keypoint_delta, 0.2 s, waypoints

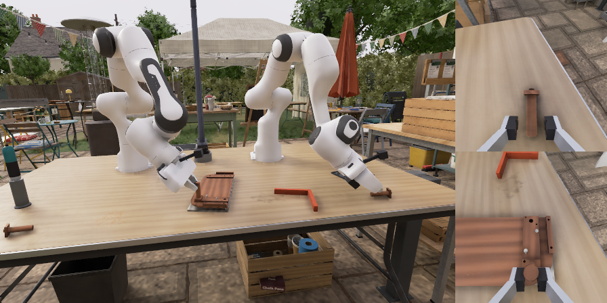R -119 306 746, 70 71 -6, -10 1 -100, 14. L 509 339 778, 75 65 -13, -17 0 -99, 32. Camera 380, -1 25 97, 100 3 0

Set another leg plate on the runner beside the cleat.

R500500500498502486501501515 L500515500499500499499500499
